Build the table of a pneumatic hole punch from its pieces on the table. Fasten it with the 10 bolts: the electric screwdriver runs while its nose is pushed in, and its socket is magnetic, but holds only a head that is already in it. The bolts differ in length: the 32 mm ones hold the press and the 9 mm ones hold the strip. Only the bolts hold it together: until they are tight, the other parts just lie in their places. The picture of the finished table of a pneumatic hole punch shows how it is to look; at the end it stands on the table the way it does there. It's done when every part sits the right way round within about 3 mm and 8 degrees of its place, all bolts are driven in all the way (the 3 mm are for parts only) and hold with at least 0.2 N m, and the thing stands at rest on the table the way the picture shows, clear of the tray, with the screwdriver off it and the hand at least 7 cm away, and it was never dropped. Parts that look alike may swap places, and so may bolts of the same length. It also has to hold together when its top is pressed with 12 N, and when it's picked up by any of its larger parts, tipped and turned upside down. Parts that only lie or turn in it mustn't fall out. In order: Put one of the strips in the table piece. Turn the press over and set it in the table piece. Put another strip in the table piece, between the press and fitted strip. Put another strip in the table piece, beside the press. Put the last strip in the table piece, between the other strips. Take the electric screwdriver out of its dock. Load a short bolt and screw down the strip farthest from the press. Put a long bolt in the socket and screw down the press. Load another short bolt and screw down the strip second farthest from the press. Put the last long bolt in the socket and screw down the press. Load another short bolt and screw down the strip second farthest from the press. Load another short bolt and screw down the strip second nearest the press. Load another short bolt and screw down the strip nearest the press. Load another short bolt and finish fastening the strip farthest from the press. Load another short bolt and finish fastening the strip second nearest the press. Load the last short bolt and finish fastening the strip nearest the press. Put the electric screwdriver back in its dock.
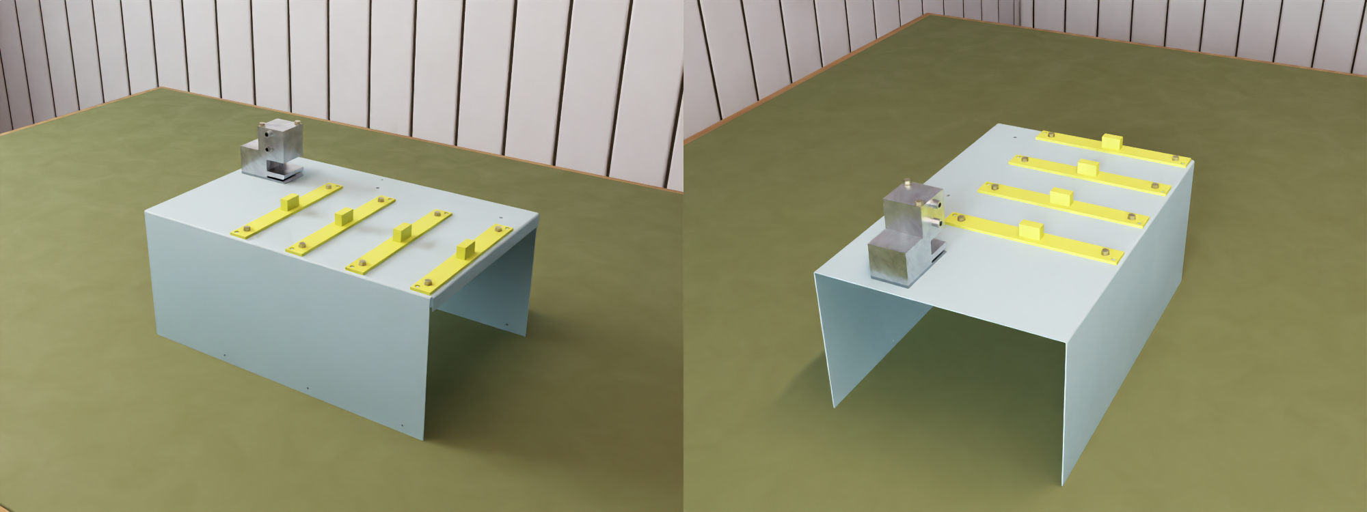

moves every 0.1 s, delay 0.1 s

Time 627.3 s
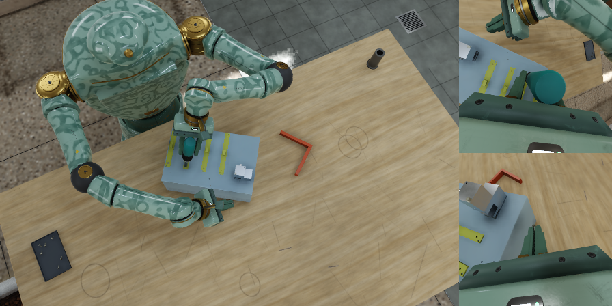C572 R500812310566570525535500406002e396764321 L467773342478585452403475500037e537759399

hold
L506507497
L501506498500498499500
L493504500500498495500
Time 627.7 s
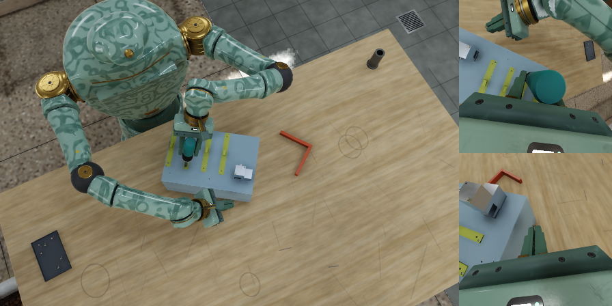C572 R500812310566570525535500406002e396764321 L466773342478585452403475500037e537759399

L488503500500499493500
L486503500500500492500
L486501500501500492500
L486499500501500492500
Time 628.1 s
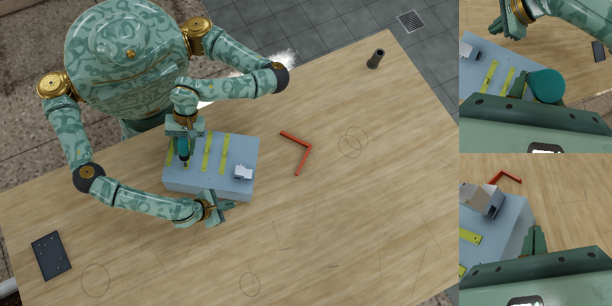C572 R501812310566571525535500406002e397764321 L463773342490587451401488498036e532751395

L489497501500500495500
L493496501
L496496501
L496496501
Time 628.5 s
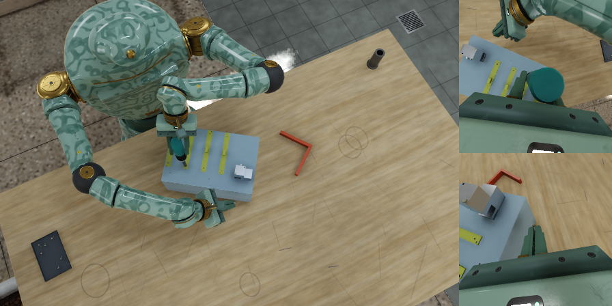C572 R501812310566571525535500406002e396764321 L460772342498588452400496497035e527744392

hold
L496495502
hold
hold
